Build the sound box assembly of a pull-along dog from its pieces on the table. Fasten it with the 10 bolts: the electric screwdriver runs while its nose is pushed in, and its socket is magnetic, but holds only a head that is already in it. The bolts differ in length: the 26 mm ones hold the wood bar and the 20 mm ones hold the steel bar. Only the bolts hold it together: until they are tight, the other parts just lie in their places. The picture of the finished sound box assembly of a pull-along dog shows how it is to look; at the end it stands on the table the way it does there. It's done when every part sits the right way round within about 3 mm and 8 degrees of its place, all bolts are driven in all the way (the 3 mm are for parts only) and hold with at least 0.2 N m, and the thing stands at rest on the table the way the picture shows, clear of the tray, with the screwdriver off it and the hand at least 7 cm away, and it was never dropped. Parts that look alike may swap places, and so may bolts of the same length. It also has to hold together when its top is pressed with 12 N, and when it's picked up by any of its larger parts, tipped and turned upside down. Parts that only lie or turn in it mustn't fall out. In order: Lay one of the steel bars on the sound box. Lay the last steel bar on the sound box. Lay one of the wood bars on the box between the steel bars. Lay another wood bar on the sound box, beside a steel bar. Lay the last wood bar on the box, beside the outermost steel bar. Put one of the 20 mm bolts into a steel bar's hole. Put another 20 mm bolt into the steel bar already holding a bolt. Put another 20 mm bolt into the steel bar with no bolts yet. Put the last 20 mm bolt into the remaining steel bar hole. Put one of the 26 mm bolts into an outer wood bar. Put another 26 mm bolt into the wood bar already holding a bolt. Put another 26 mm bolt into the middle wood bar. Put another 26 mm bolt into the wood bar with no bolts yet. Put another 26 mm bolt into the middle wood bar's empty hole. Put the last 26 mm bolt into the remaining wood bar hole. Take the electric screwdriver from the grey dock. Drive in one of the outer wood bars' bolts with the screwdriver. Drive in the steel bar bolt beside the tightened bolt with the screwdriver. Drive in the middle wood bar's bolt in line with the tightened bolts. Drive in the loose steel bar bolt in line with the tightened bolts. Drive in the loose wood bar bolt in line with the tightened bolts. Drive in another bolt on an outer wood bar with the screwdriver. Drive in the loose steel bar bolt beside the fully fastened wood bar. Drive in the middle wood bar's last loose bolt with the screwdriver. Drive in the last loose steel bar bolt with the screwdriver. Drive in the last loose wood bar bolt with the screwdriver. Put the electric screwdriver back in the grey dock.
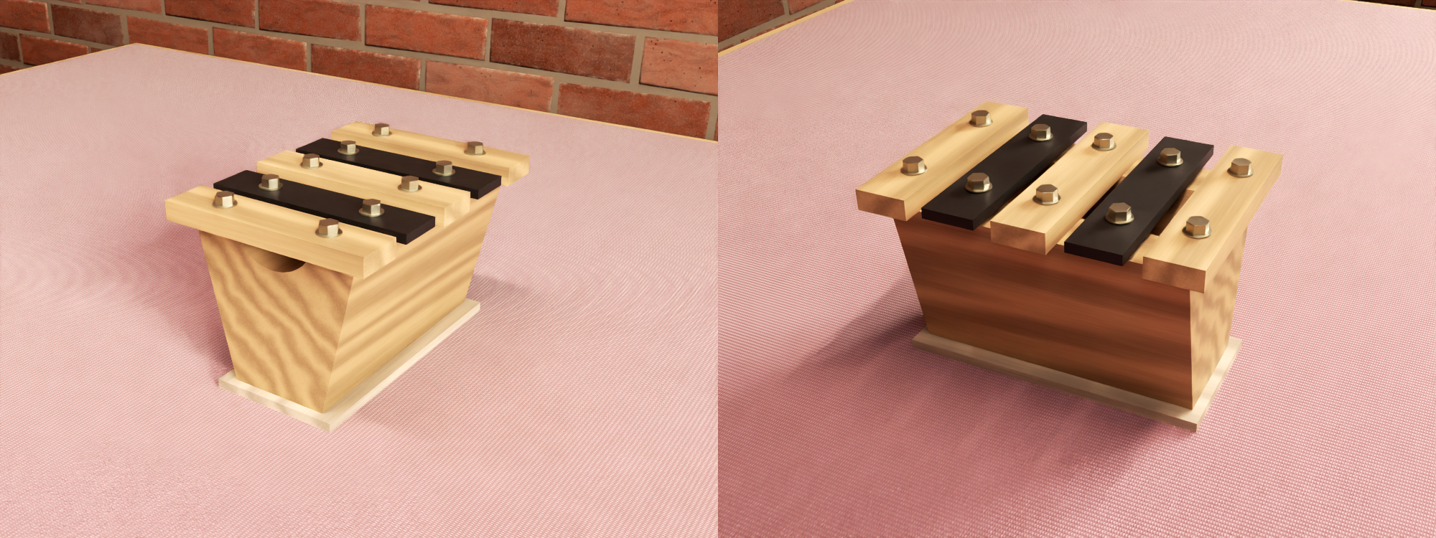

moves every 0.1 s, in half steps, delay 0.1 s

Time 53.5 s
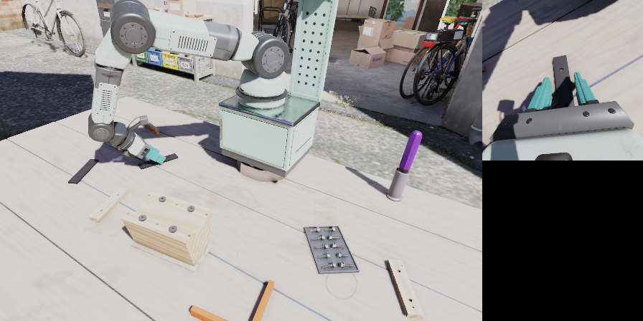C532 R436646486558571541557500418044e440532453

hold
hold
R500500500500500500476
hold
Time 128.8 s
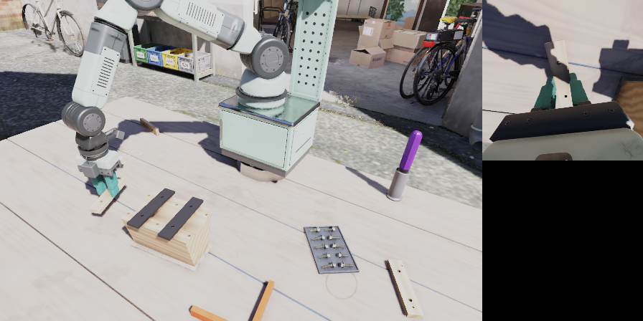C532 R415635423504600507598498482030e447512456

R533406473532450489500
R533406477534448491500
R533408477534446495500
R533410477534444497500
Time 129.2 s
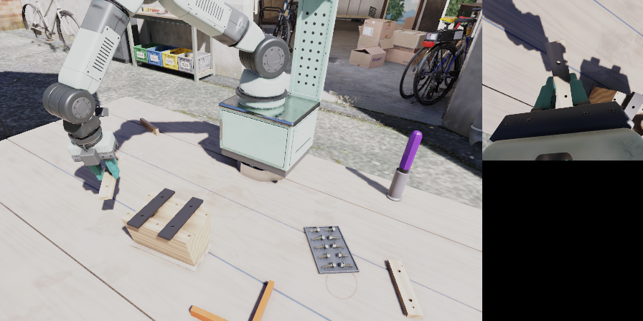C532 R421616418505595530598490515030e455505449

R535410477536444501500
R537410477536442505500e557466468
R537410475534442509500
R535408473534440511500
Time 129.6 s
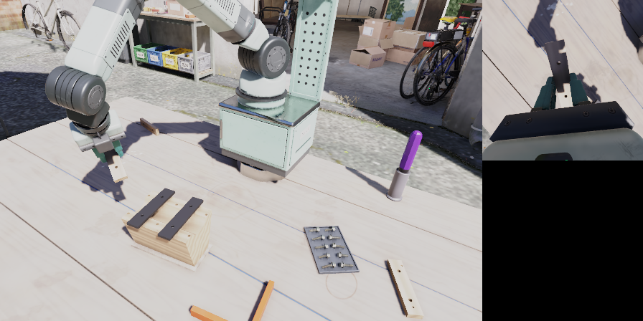C532 R428597414488585551585482549030e466498441

R533410475533440515500
R533412479531440517500
R529424483525448517500
R523436485519456515500
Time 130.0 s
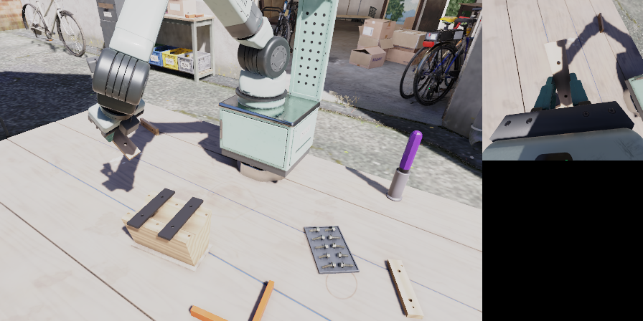C532 R435579409457570557560475576030e480489437

R516456489514470513500
R510474492508480508500
R504490496
R500496500
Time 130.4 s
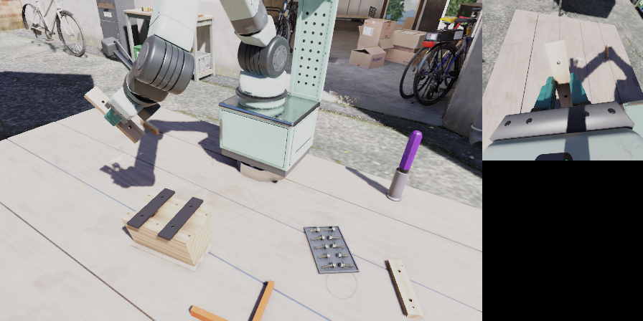C532 R439569406438559551542470586030e488484439

R500500500500500500500
hold
hold
hold
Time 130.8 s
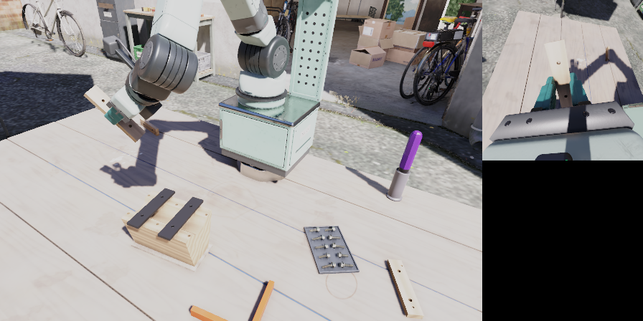C532 R439569406437559551541470586030e488483439

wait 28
R502502500498498498500
R504506498498494496500
R510516492494484492500
R516526487488474488500
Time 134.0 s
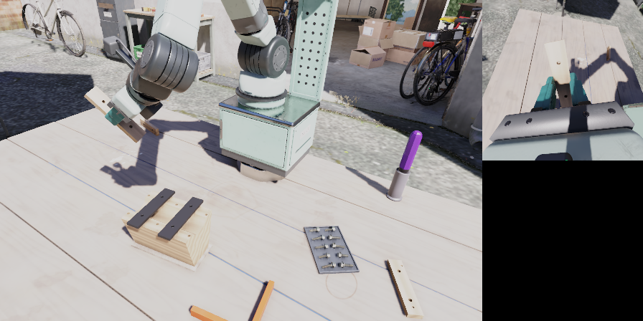C532 R440569406437560549540470587030e488483439

R523536483487466482500
R529544481485458475500
R531552481487454472500
R533554479489450468500e489486538
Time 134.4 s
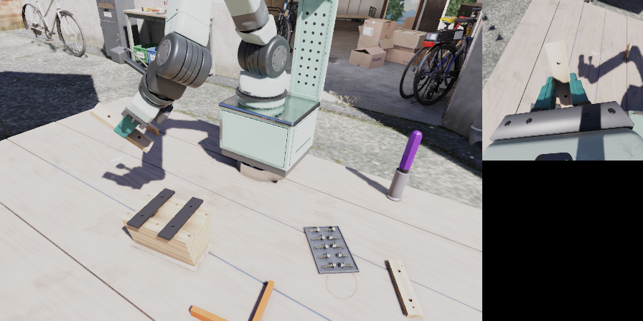C532 R444576402436571529515475596030e490479445

R533554477493450468500
R531554477495450466500
R531558475497450466500
R529560477501450466500
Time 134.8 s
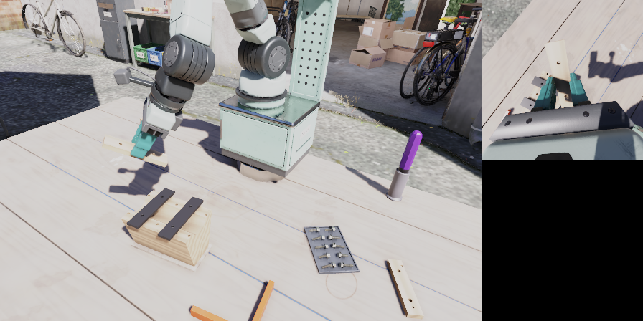C532 R451588398448586503475482595030e487477451

R531562477505448466500
R531558479507448468500
R531558479511448468500
R531558479515446469500
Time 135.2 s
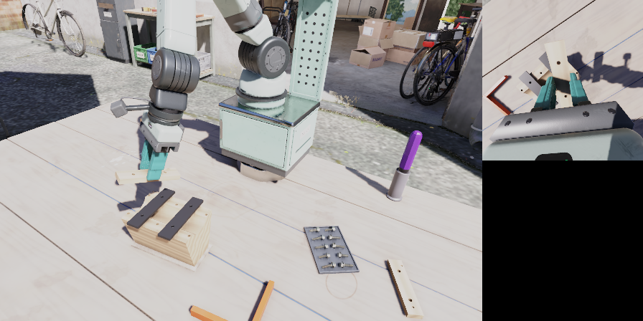C532 R457600393472595490439490579030e476483452

R529558483515450473500e416576493
R529558485517454477500
R520552489515464485500
R514542493508476490500
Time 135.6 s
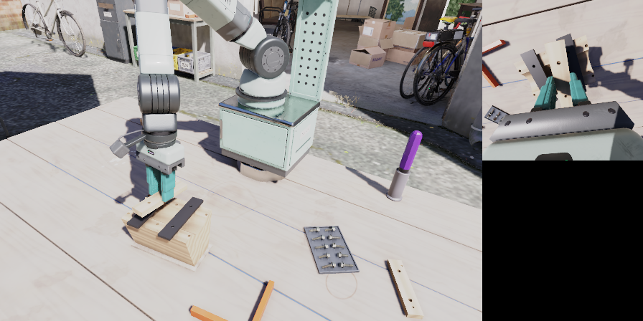C532 R463612389494600495414498552030e459498451

R506530494504486494500
R502516498
R500506500
R500502500500500500500
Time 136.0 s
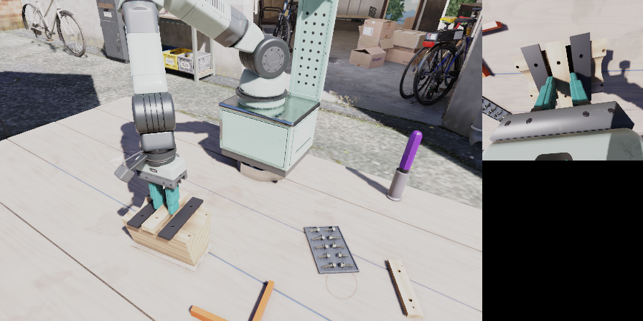C532 R465619388500600499409500541030e455505448

hold
hold
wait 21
R500504498
R498506498
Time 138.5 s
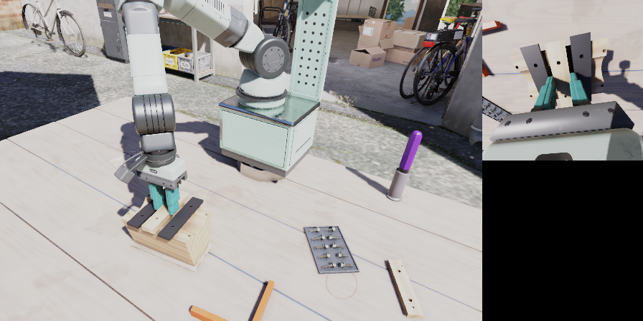C532 R465619388500600499409500541030e455505447

R498508498502500502500
hold
R500504500
hold
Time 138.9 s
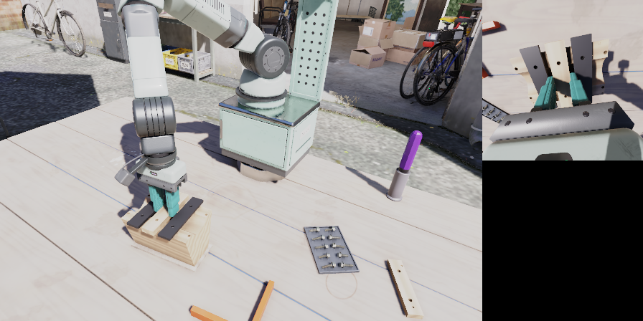C532 R464620387499600500409499541030e455506446

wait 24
R500500500
hold
R500500500500500500514
R500500500500500500505
hold
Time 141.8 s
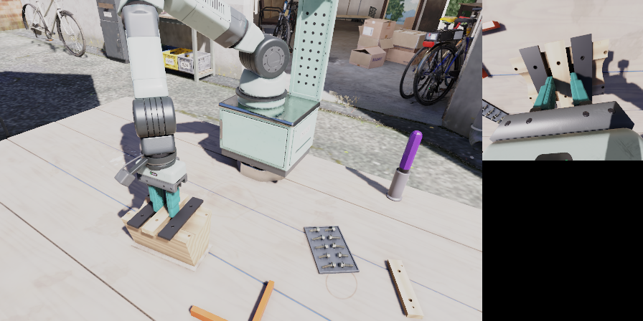C532 R464620387499600500409499541039e455506446

hold
R500500500
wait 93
R500498500
R500494500
R500488500
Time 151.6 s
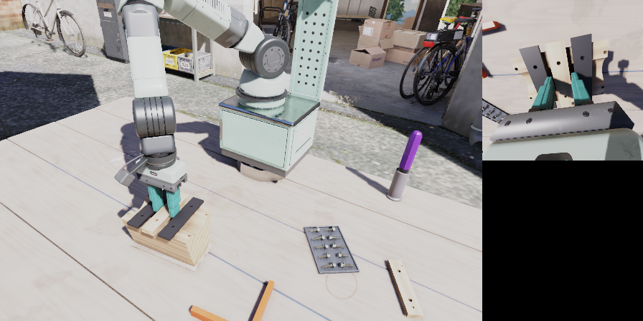C532 R464620387499600500409499541035e455506446

R506478498498500500500
R516472495
R538474491496498502500
R560484488494496502509
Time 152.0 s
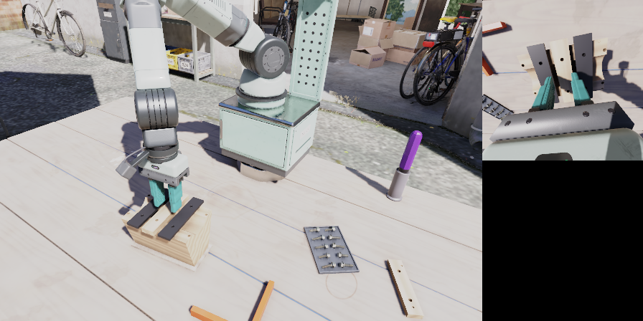C532 R467615386499600499409500541035e457503447

R581494483492494504500
R595500479490492504500
R605506478488492504500e554484454
R611510476488492504500
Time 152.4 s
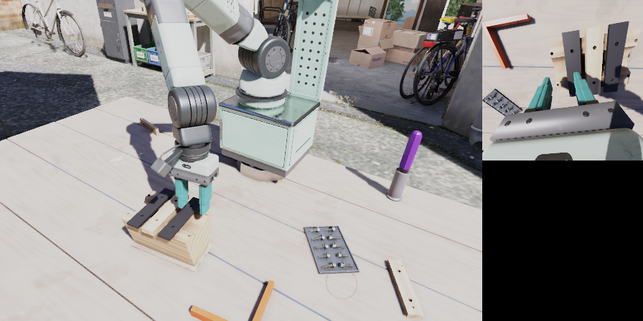C532 R484614383496600492407499536044e465498442

R613514478488494504500
R611518480490494504500
R605520482490492504500
R607522480488492504500e572510445
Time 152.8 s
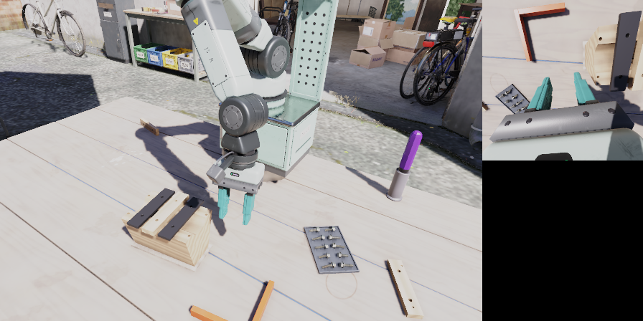C532 R507617378494599484405499532044e479496430

R605524480488494502500
R609526478488494502500
R605526478488494504500
R603526480488492504500
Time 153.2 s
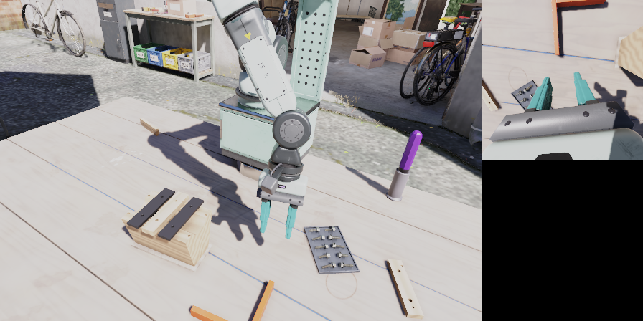C532 R529623373493597476404500527044e494499418

R603522478488492502500
R603520478488494502500e563538462
R607522480488492502500
R605526482488492502500
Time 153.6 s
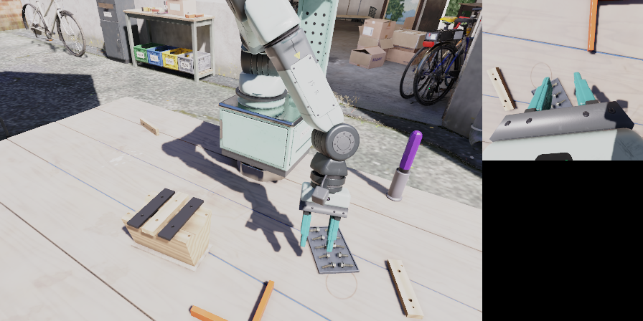C532 R550627368492594468403500522044e508506409

R607524480488492502500
R605524480488494502500
R605526478488494502500e577552479
R603530478488492502500
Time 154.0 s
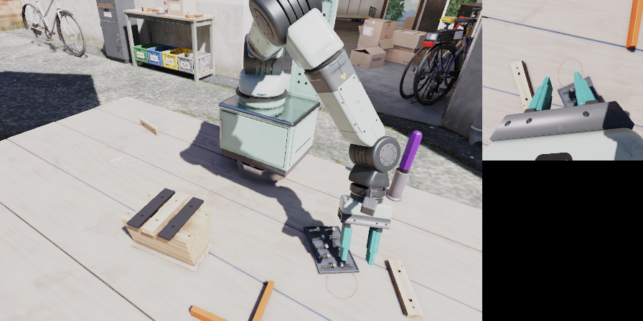C532 R572633364492591460402500517044e524515403

R601532482488492502500
R593532485488494502500
R574530489490494500500
R554524490
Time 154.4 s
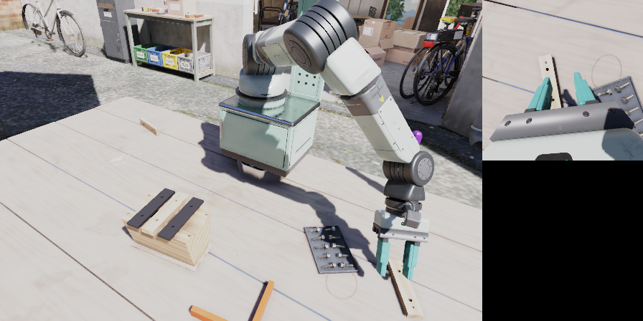C532 R592639359493588452401499513044e540526400

R530516493496498500500
R516510497e508518498
hold
R500502500
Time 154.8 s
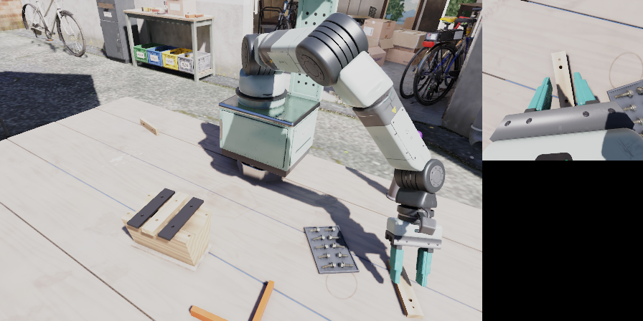C532 R598643358494586450401500511044e547532400

hold
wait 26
R500502500
R500506500
R500512500
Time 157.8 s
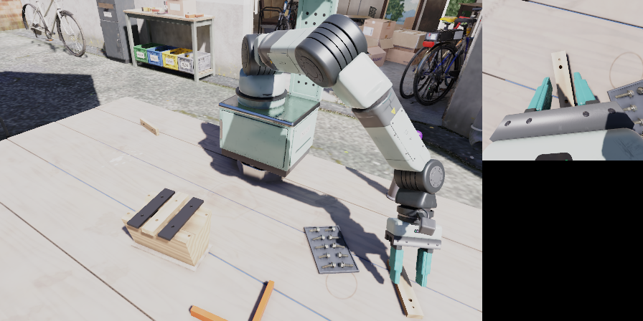C532 R598643358494586450401500511044e546533400

R500514500
R500516500
R500514498
R500510498
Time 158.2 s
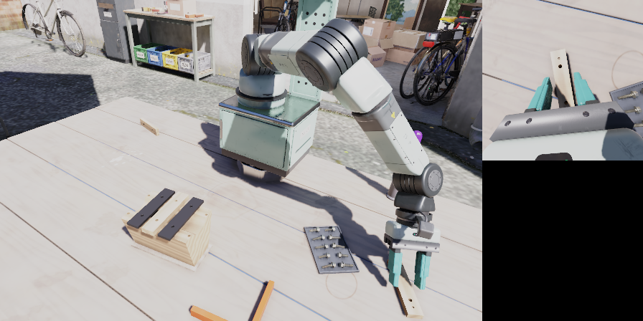C532 R598645358494586450401500511044e547535400

hold
hold
R500500500500500500476
hold
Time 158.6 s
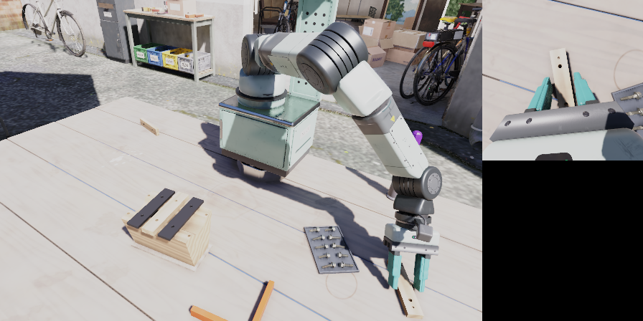C532 R598647358494586450401500511044e547536399

hold
hold
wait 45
R500494500
R498488500
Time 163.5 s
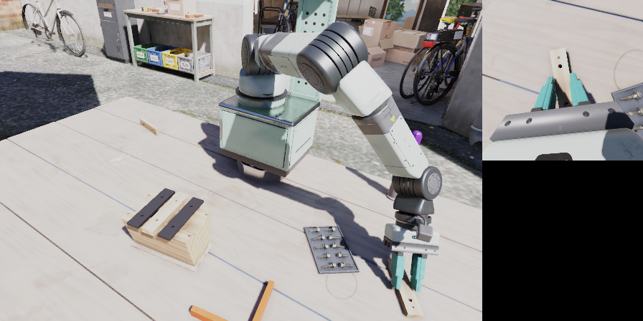C532 R598647358494586450401500511029e547536399

R494478500504502500500
R488472502508506498500
R472464505518512497500
R456460510530520495500
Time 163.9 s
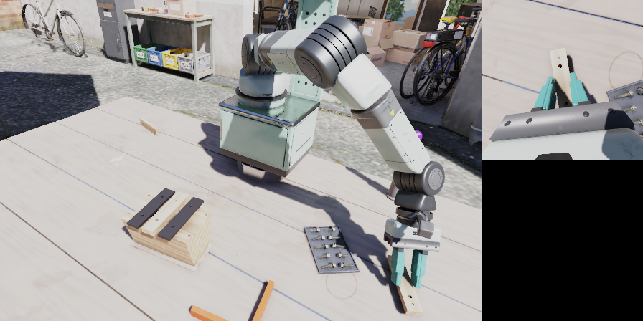C532 R596643358493588452401500513029e545532400

R435460516540528491500e414476489
R427464521548532488500
R419468523553534484500
R417468523553536480500
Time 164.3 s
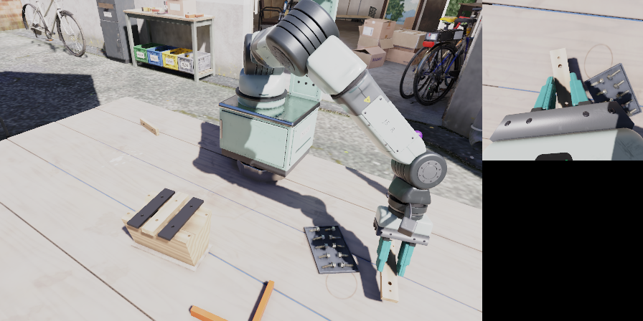C532 R585635361493597478405500530029e530527398

R417472523551536478500
R415472523549536474500e370534507
R417474525547536470500
R415478523547538468500
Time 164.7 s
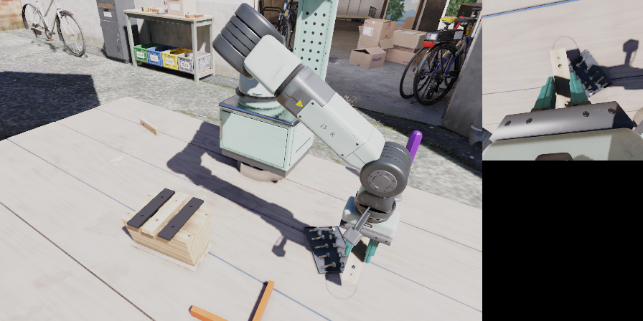C532 R568628367508599513415500553029e505530399

R419488523543536466500
R417498525541536461500
R417508525538536459500
R417514521536536457500
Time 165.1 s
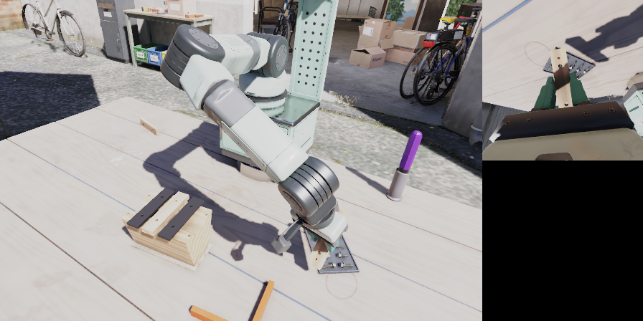C532 R551625372539585535433500574029e479541406

R421520521532534457500
R429522519526532459500e419596569
R447522516519524469500
R462522511513516478500
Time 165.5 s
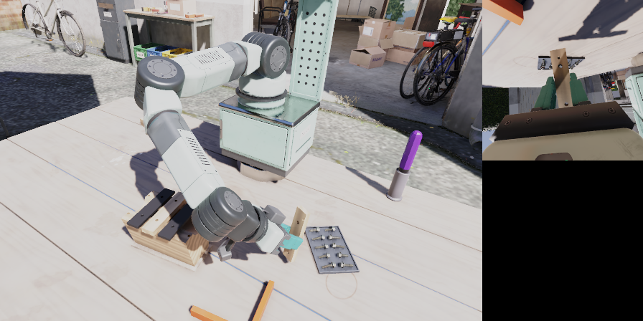C532 R535629376570560537453500588029e459559419

R480516505506508488500
R492512504
R500506500
hold
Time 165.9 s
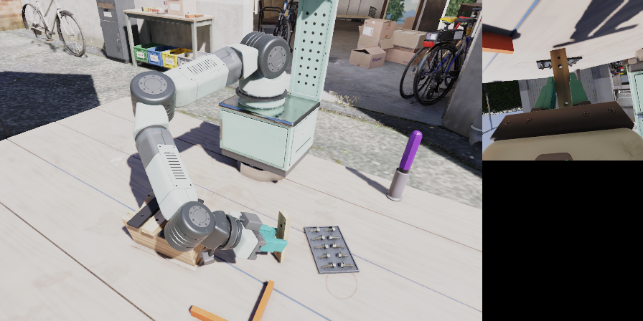C532 R530632378579550535460500592029e455568425

hold
R500500500
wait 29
R500502500
R500504502498500500500
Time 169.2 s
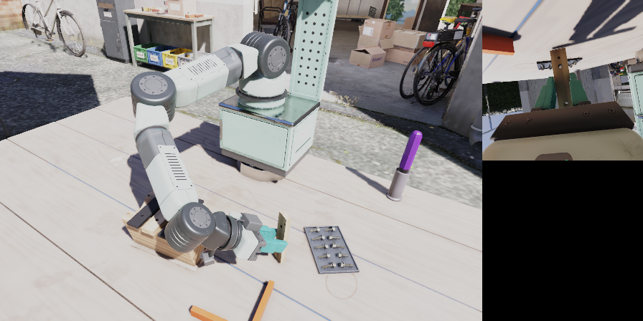C532 R530633378579550535460500592029e455568425

R502506502
R500506500
R500506500500500502500
R500506500
